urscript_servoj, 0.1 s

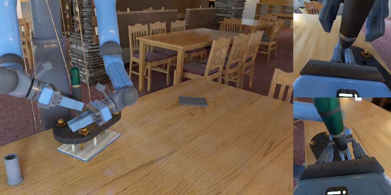R joints 13 8 96 64 -99 97, 512 -111 216, 16 87 -46, 99 -14 7, 60. L joints -17 20 60 75 -72 79, 518 -131 138, -2 -96 -29, -100 4 -8, 14. Torso joints 724. Base. Camera 1291 -403 573, -74 55 -38, 58 81 3
servoj([0.2257, 0.1479, 1.6771, 1.1179, -1.7244, 1.6958]) # right
rq_move(94) # right
servoj([-0.2972, 0.3432, 1.0422, 1.3039, -1.2551, 1.3828]) # left
rq_move(218) # left
set_torso([0.724])
set_base([0.000, 0.000, 0.0000])

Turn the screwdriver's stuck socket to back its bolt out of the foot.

servoj([0.2246, 0.1478, 1.6773, 1.1171, -1.7233, 1.6961]) # right
servoj([-0.3033, 0.2977, 1.1065, 1.3108, -1.1863, 1.4142]) # left
rq_move(254) # left
set_base([0.000, 0.000, -0.0002])
